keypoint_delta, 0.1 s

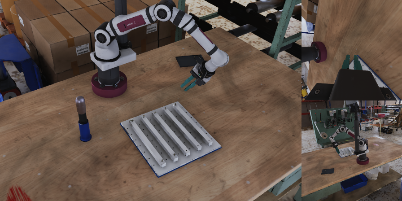R 180 880 1121, -45 84 31, 74 55 -39, 12. Camera 968, 2 65 76, 100 -3 0

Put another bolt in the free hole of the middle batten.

R515500550485503465487502469
